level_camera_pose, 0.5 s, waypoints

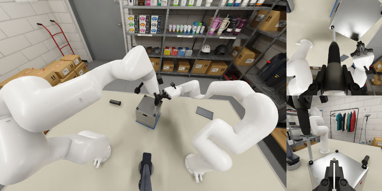R 143 550 506, -91 3 -41, -41 0 91, 2. L 85 401 383, 43 90 1, -3 0 100, 34. Camera 1568, 0 73 68, 100 0 0
R536637376409503459459500591002 L521600346543590501497500600034

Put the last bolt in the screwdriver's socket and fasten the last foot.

R522639371408503460460500592002 L518585363542591501497500600020
